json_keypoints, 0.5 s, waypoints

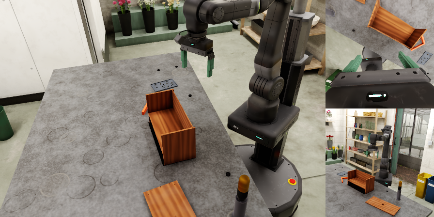R 420 -126 375, 1 -1 -100, 0 -100 1, 110. Base. Camera 1143 447 867, -55 -60 -59, -69 72 -8
{"arm": {"points": [418.5, -125.7, 495.5, 419.7, -61.4, 375.1, 419.6, -191.4, 375.9]}, "base": [0.0, 0.0, 0.000]}

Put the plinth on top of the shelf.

{"arm": {"points": [429.5, -119.0, 498.7, 430.6, -74.4, 378.5, 434.9, -164.3, 378.9]}}
